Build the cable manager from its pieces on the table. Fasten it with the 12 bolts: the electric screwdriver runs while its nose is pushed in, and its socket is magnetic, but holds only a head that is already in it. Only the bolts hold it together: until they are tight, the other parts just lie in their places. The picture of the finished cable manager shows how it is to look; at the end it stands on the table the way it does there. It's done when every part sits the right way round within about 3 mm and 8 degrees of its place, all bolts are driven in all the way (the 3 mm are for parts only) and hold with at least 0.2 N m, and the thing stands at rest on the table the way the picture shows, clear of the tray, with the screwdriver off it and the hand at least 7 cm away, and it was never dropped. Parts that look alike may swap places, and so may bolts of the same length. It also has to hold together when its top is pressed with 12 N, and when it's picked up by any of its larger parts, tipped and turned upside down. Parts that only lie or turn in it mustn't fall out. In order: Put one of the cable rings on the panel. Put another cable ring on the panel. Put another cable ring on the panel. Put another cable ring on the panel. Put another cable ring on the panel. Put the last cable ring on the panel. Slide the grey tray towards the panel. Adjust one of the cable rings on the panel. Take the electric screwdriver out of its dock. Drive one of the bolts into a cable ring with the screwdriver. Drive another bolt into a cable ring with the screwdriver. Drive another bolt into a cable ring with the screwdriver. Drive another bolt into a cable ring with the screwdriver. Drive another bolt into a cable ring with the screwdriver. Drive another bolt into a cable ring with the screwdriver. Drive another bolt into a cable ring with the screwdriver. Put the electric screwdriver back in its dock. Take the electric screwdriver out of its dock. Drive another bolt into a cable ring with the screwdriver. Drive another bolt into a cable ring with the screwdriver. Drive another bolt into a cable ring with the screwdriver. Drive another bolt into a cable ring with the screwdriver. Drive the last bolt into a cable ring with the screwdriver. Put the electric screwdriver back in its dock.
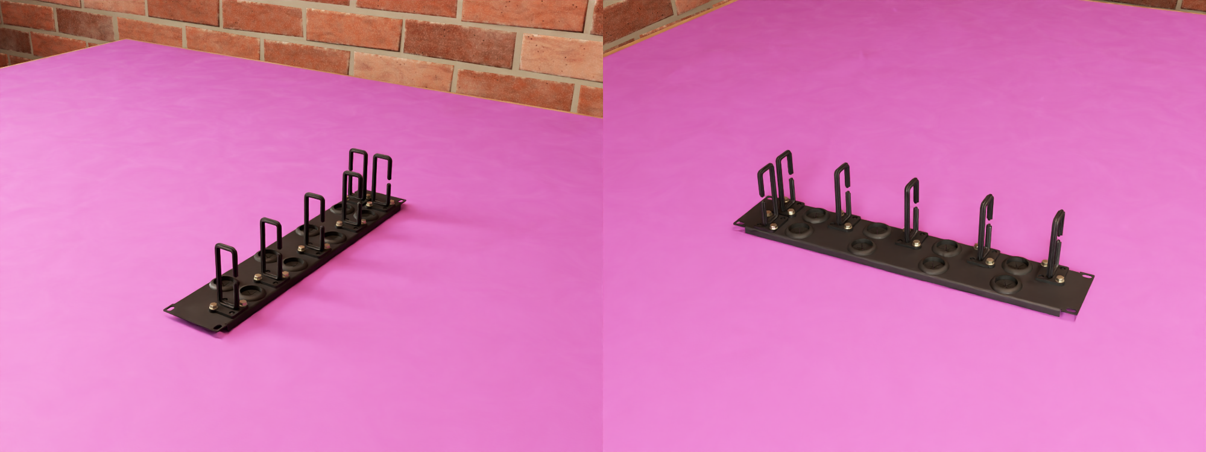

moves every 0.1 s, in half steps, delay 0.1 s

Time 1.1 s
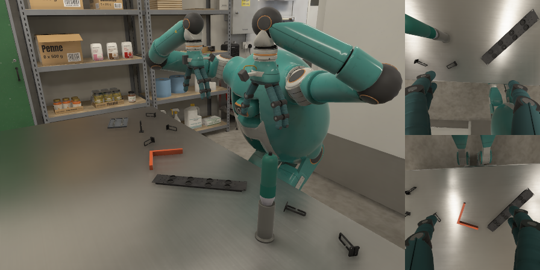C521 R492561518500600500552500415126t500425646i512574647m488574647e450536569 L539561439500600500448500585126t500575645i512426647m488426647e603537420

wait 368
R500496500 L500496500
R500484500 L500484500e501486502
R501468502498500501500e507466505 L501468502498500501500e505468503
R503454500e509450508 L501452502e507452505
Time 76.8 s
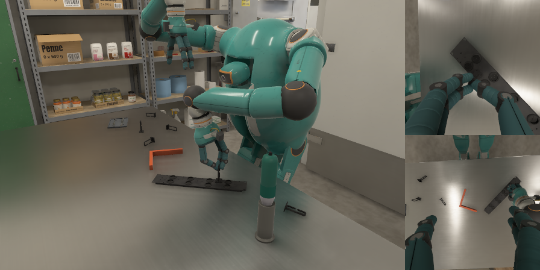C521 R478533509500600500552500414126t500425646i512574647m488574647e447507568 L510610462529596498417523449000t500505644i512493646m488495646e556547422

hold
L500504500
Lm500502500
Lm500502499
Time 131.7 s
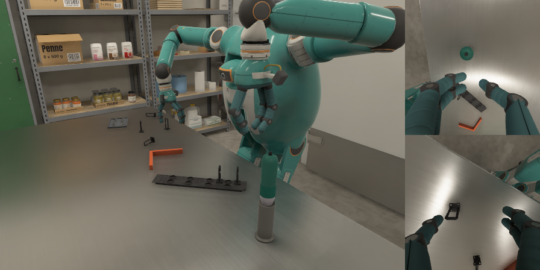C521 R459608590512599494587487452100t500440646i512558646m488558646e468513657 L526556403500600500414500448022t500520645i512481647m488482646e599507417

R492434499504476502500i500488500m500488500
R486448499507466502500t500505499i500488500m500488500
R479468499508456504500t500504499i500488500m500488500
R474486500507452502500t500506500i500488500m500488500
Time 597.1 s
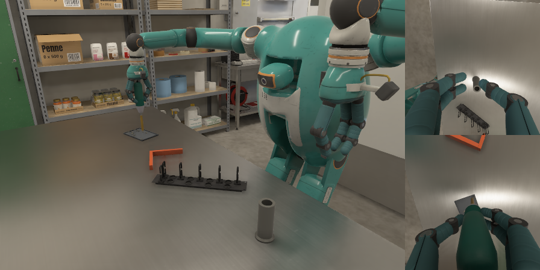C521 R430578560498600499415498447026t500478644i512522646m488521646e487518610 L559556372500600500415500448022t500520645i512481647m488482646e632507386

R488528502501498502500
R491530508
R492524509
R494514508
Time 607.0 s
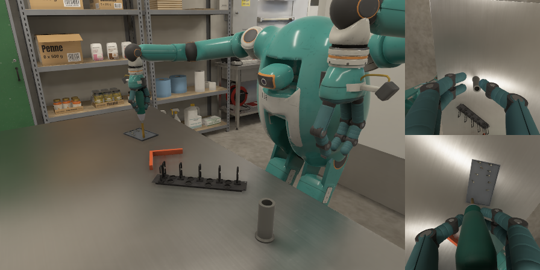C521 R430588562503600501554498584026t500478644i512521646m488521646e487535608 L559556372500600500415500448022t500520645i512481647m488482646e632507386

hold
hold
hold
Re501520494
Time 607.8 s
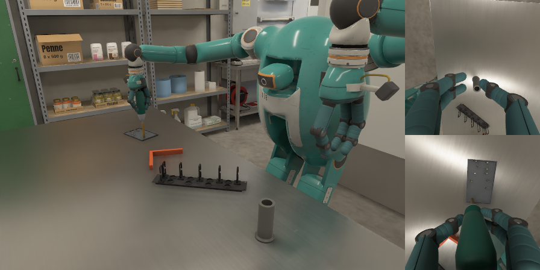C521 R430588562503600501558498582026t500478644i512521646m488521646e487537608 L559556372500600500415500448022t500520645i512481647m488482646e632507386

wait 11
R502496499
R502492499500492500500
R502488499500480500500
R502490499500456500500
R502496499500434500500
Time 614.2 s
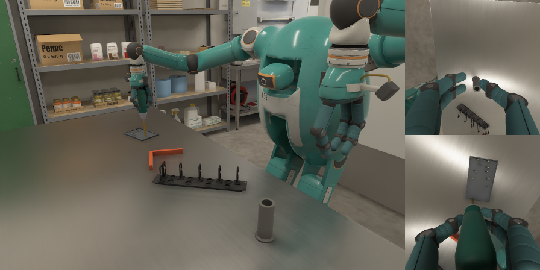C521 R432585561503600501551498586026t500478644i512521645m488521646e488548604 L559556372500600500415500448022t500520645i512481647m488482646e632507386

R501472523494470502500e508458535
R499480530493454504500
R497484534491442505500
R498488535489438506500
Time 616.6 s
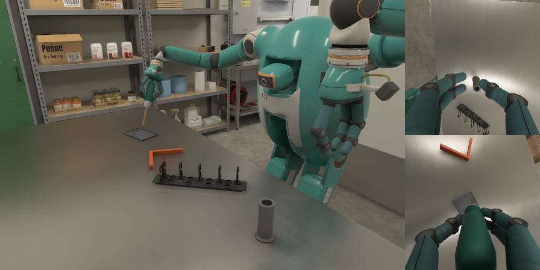C521 R437583589479580443420453463026t500478644i512521645m488521646e521553635 L559556372500600500415500448022t500520645i512481647m488482646e632507386

R517528517487458544500
R521532522486462543500
R520536525484468544500m500480492
R521542529483472542500
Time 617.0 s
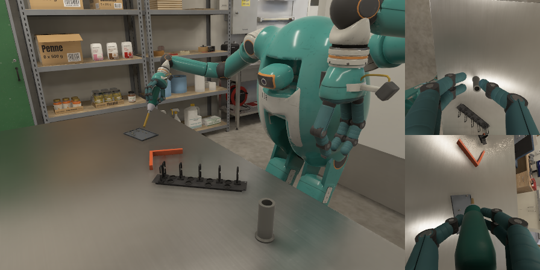C521 R441590593473565429452427452026t500478644i512521645m488521646e530565633 L559556372500600500415500448022t500520645i512481647m488482646e632507386

R520546533482478538500
R521550535481484534500
R521552532481488531500
R518548524485492523500
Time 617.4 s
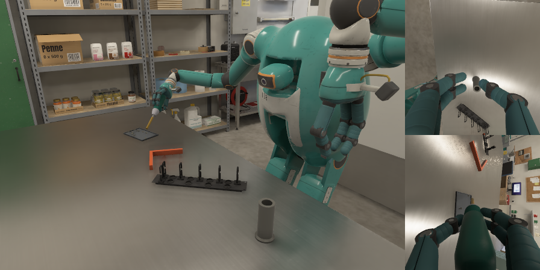C521 R445600600468546417479411459026t500478644i512521645m488521646e536575628 L559556372500600500415500448022t500520645i512481647m488482646e632507386

R511540517490494513500
R504526507
R501516502
R501506502501500502500
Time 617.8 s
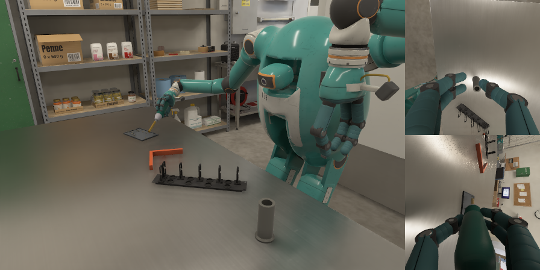C521 R446606602468540414486408463026t500478644i512521645m488521646e535577626 L559556372500600500415500448022t500520645i512481647m488482646e632507386

hold
Rt500525489
hold
hold
hold
R500498500
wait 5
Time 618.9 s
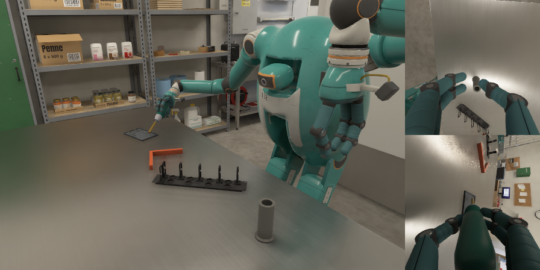C521 R446607602468540414486408462026t500478644i512521645m488521646e535577626 L559556372500600500415500448022t500520645i512481647m488482646e632507386

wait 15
R498500491
R495500481
R491502474502498499500
R490502469
R492506475
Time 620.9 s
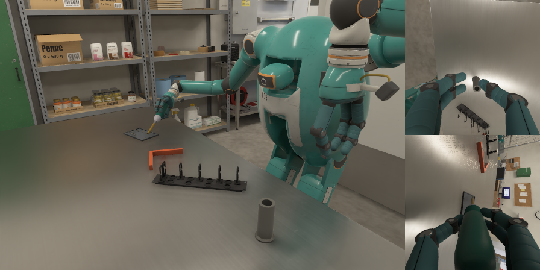C521 R445607599468541414486409462026t500478644i512521645m488521646e535578624 L559556372500600500415500448022t500520645i512481647m488482646e632507386

R496512485
R495510491
R492506491
R494502489
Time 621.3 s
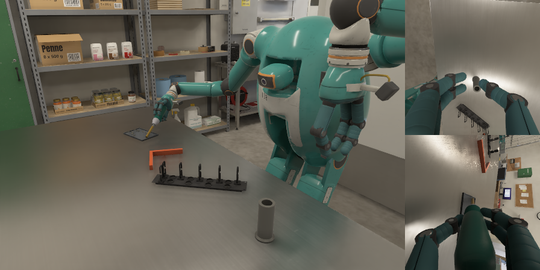C521 R444609594469541414486409462026t500478644i512521645m488521645e533580622 L559556372500600500415500448022t500520645i512481647m488482646e632507386

R497502487
R500500487
R500498487
R500498490502500499500m500481493
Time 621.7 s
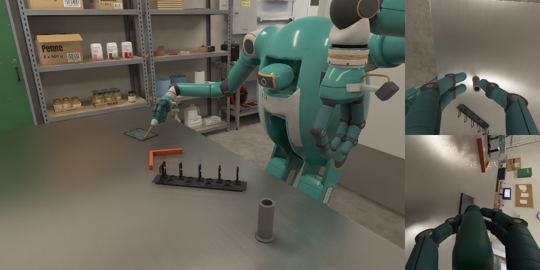C521 R443610592469541414486409462026t500478645i512521645m488521645e533580621 L559556372500600500415500448022t500520645i512481647m488482646e632507386

R501500492e503496503
R499500493
R497500497
R495502497503494510500
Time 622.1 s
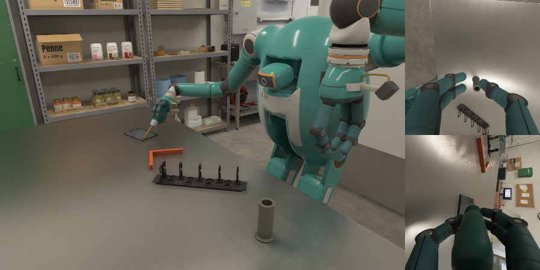C521 R443610590469541414486409461026t500478645i512521645m488521645e534580622 L559555372500600500415500448022t500520645i512481647m488482646e632507386

R495500497508488522500
R495502497515480537500
R497502497520474553500
R499500496515482540500
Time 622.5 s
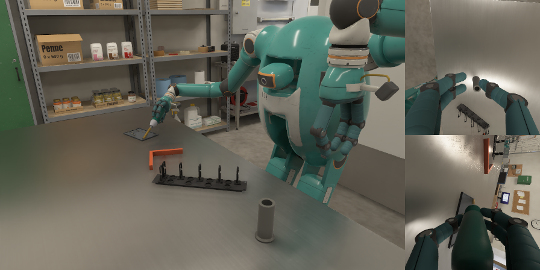C521 R442610590469541414509411454026t500478645i512521645m488521645e532581621 L559556372500600500415500448022t500520645i512481647m488482646e632507386

R501498494502496506500
R502496496490512472500
R502496496482526447500
R500496497478532435500
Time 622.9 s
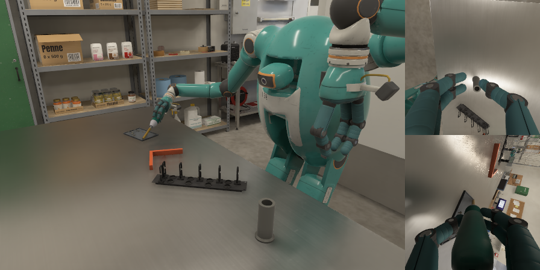C521 R442610590469541414512412454026t500478645i512521645m488521645e532581620 L559556372500600500415500448022t500520645i512481647m488482646e632507386

R500496497475534432500
R500498497475534432500
R499498498475532435500
R497498500483522457500
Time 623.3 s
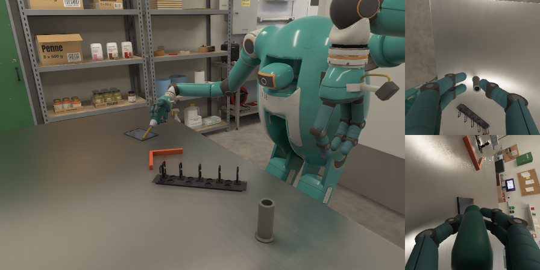C521 R442610590468542415453415476026t500478645i512521645m488521645e533580622 L559556372500600500415500448022t500520645i512481647m488482646e632507386

R496500501495506488500
R497500500509488524500
R497502500519474552500
R499504498525466568500
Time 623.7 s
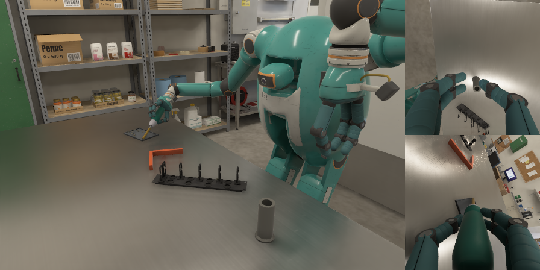C521 R442610590468541415447417480026t500478645i512521645m488521645e533580622 L559556372500600500415500448022t500520645i512481647m488482646e632507386

R502502499527464571500t500526488
R503500497527464571500
R502500499527464571500
R500500500524468563500
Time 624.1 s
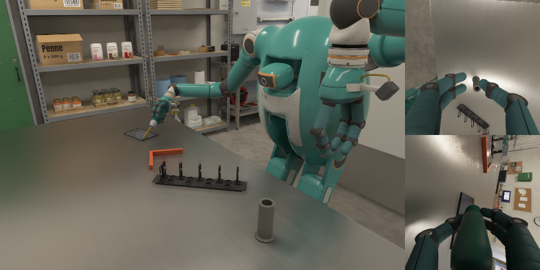C521 R442610590469541414508411455026t500478645i512521645m488521645e532581620 L559556372500600500415500448022t500520645i512481647m488482646e632507386

R500498500519474552500
R500492503509490521500
R497482505497506490500
R496474511487518462500
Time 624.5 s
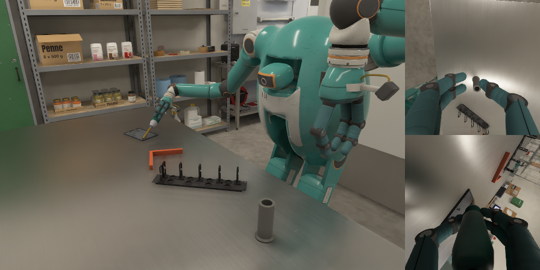C521 R442610590469542414536422449026t500478645i512521645m488521645e532581620 L559556372500600500415500448022t500520645i512481647m488482646e632507386

R497468513479528443500e499480521
R497470513479528443500
R499474511482524453500
R501484507489514470500
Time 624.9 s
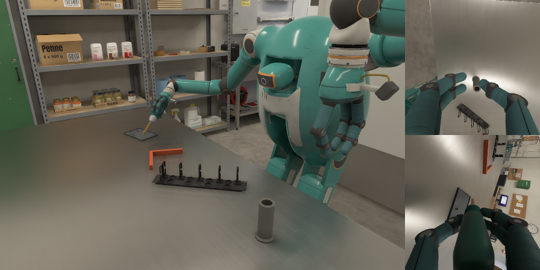C521 R441604592469541414500410456026t500478645i512521645m488521645e532578623 L559556372500600500415500448022t500520645i512481647m488482646e632507386

R500492503495506488500
hold
hold
hold
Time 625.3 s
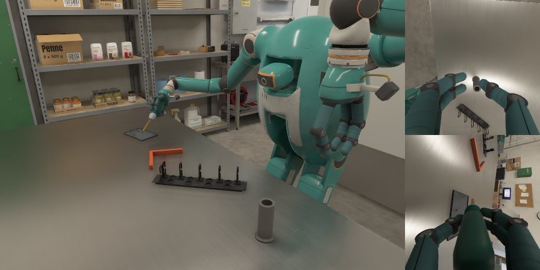C521 R441602593469541414485409461026t500478645i512521645m488521645e532577624 L559556372500600500415500448022t500520645i512481647m488482646e632507386

hold
hold
hold
hold
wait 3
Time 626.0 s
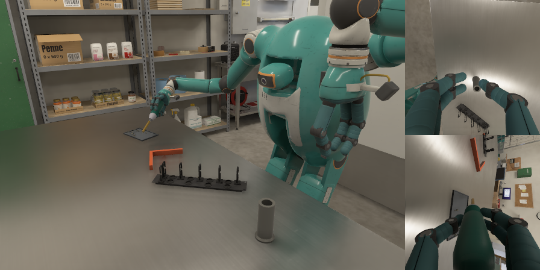C521 R441602593469541414485409461026t500478645i512521645m488521645e532577624 L559556372500600500415500448022t500520645i512481647m488482646e632507386

hold
hold
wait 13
Rm500482494
hold
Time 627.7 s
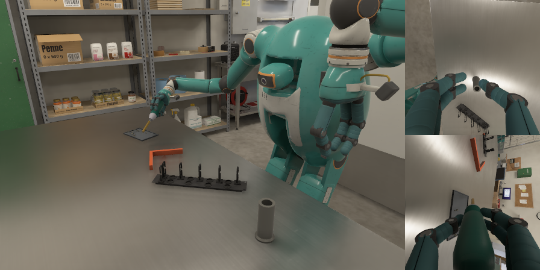C521 R441602593469541414485409461026t500478645i512521645m488521645e532577624 L559556372500600500415500448022t500520645i512481647m488482646e632507386

hold
Rm500481493
hold
hold
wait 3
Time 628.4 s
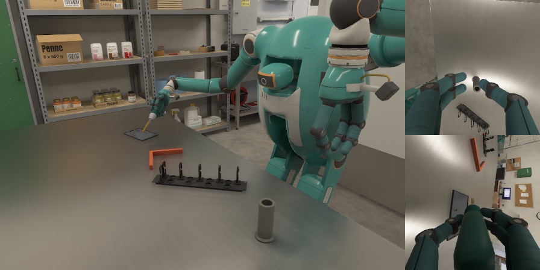C521 R441602593469541414485409461026t500478645i512521645m488521646e532577624 L559556372500600500415500448022t500520645i512481647m488482646e632507386

hold
hold
hold
hold
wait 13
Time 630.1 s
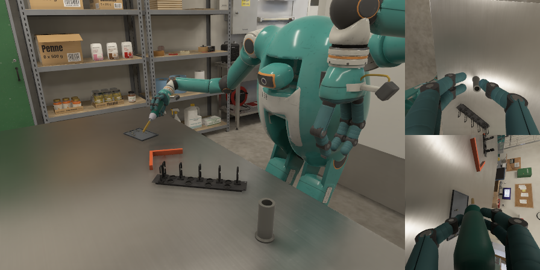C521 R441602593469541414485409461026t500478645i512521645m488521646e532577624 L559556372500600500415500448022t500520645i512481647m488482646e632507386

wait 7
R502494499501500502500
R502486496507498502500
R505470488515496506500
R510448474525492508500
R517432460532488510500
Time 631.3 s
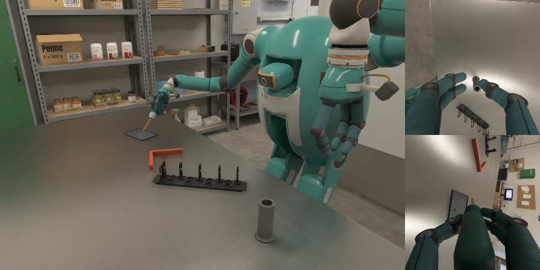C521 R441600592469545416488411456026t500478645i512521645m488521646e533576626 L559556372500600500415500448022t500520645i512481647m488482646e632507386

R525426448539484512500
R534426438539482512500
R538430430537482511500
R539438424535482510500
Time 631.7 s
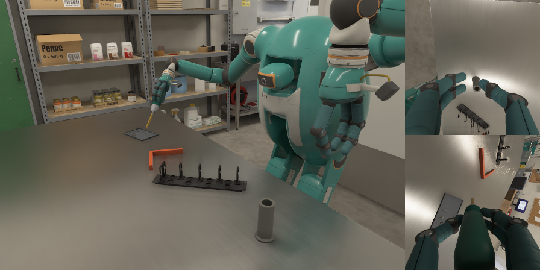C521 R447585582473564428501426433026t500478645i512521645m488521646e534568633 L559556372500600500415500448022t500520645i512481647m488482646e632507386

R540450423530482509500
R543458420526482507500
R543462418525482505500
R544464415525482505500
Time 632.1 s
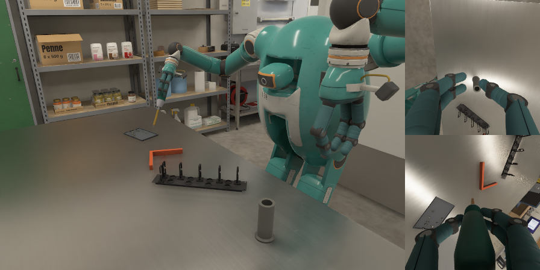C521 R456575565477578443515444418026t500478645i512521645m488521646e527558636 L559556372500600500415500448022t500520645i512481647m488482646e632507386

R544466412524482504500
R545470413521482503500
R545474416520484502500t500526488
R546476418517484502500
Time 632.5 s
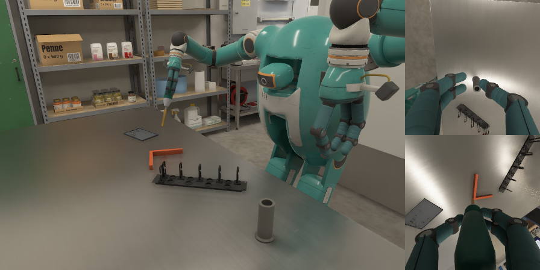C521 R466568545481588457529463412026t500478645i512521645m488521646e508541631 L559556372500600500415500448022t500520645i512481647m488482646e632507386

R549478424517484502500
R550482425517484502500e423484426
R549484424516484500500
R546484418513484500500
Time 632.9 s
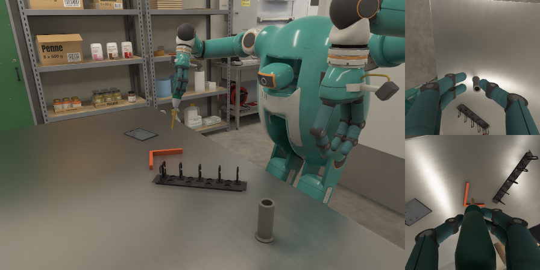C521 R476564531483593466538474411026t500478644i512521645m488521646e496535621 L559556372500600500415500448022t500520645i512481647m488482646e632507386

R547486415514484501500
R548488411516484500500e433482374
R550490410514484499500e444466375
R548492411514482499500e459454381
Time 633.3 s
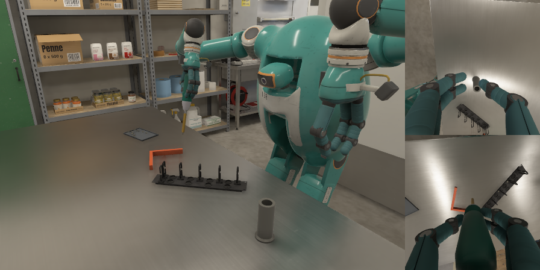C521 R487562511487596477550486414026t500478644i512521645m488521646e478532589 L559556372500600500415500448022t500520645i512481647m488482646e632508386

R550494412513482500500e472450381
R551496414513484500500e484448383
R552500413513484497500e495460380
R550498412512482498500e504458385
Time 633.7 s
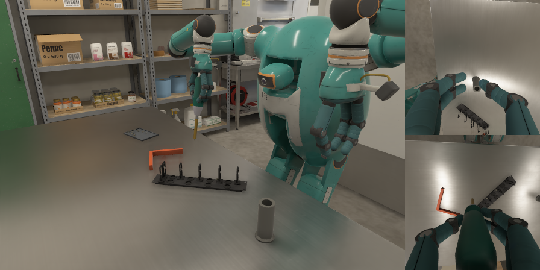C521 R498562492490599486560495420026t500478644i512521645m488521646e474522562 L559556372500600500415500448022t500520645i512481647m488482646e632507386

R549508415513482497500e512470389
R547510415512482498500
R544512415510482497500
R542516419510484497500
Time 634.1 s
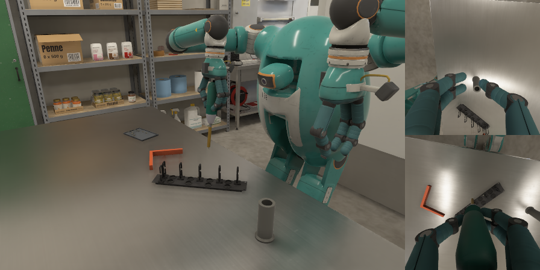C521 R508564474493600495570502429026t500478644i512521645m488521646e478519538 L559556372500600500415500448022t500520645i512481647m488482646e632507386

R538520427509486498500
R533526439506488498500
R523538458503490497500
R511544475502494499500
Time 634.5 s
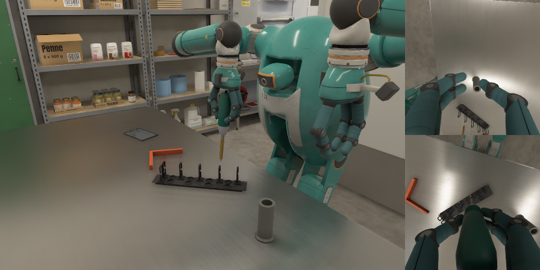C521 R516570459495600501577505436026t500478644i512521645m488521646e485522523 L559556372500600500415500448022t500520645i512481647m488482646e632507386

R502548490
R497544500500500500500
R497536503
R496524501
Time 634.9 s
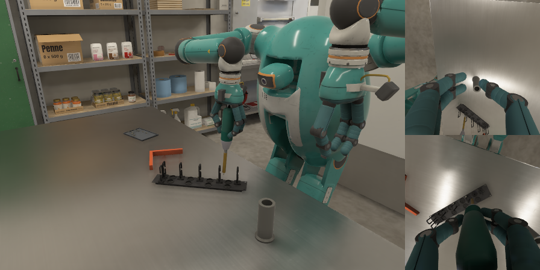C521 R517580457496600502578505438026t500478644i512521646m488521646e486527523 L559556372500600500415500448022t500520645i512481647m488482646e632507386

R497514503
R498506501
hold
hold
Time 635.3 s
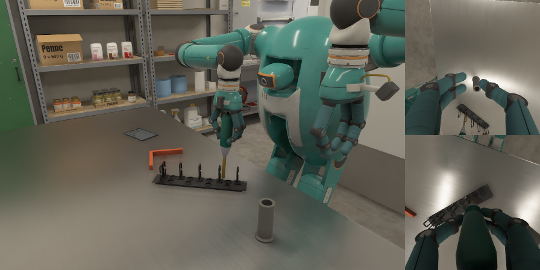C521 R516583457496600502578505438026t500478644i512521646m488521646e486528523 L559556372500600500415500448022t500520645i512481647m488482646e632507386

hold
hold
hold
hold
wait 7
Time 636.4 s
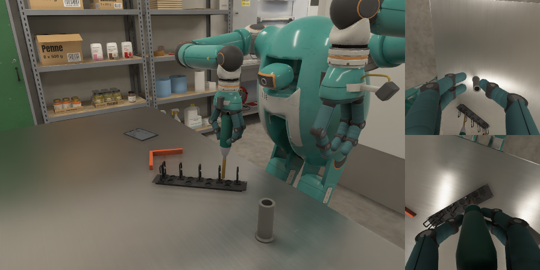C521 R516583457496600502578505438026t500478644i512521646m488521646e486528523 L559556372500600500415500448022t500520645i512481647m488482646e632507386

hold
hold
hold
hold
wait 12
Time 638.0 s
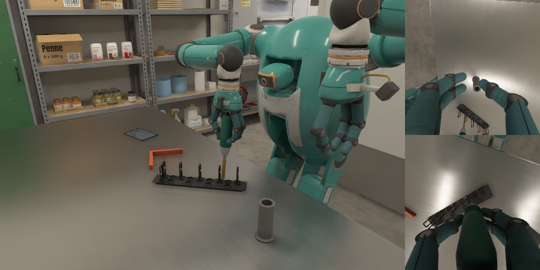C521 R516583457496600502578505438026t500478644i512521646m488521646e486528523 L559556372500600500415500448022t500520645i512481647m488482646e632507386

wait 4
R498500501
R496502501
R494502499
R496500498
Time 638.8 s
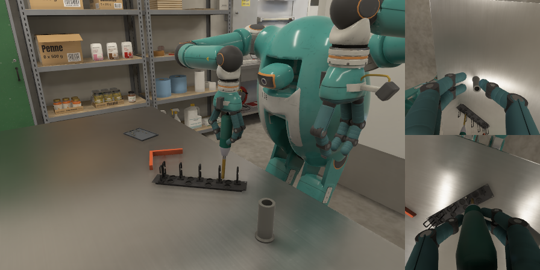C521 R515584457496600502578505438026t500478644i512521646m488521646e486529524 L559556372500600500415500448022t500520645i512481647m488482646e632507386

R497502500
hold
R500502500
hold
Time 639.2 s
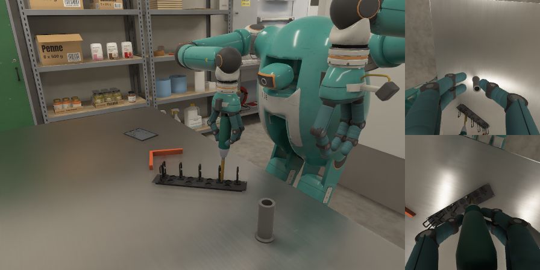C521 R515585457496600502578505438026t500478644i512521646m488521646e486529524 L559556372500600500415500448022t500520645i512481647m488482646e632507386

R502500499
R501500502
R501502502
R498504501
